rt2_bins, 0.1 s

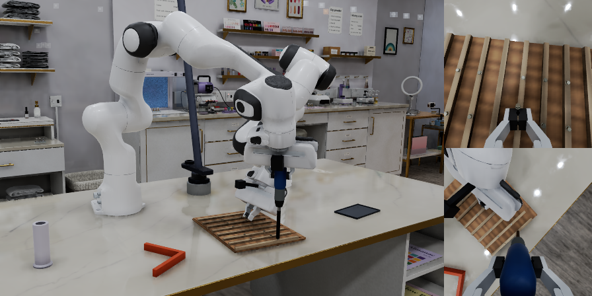R 615 -93 214, -23 26 -94, 76 64 -1, 34. L 464 -87 48, -1 -59 -81, -100 1 0, 2. Camera 1574 -923 509, -82 54 -17, 55 84 1

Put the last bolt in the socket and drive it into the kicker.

0 128 128 128 128 128 128 254 129 128 126 128 128 128 245
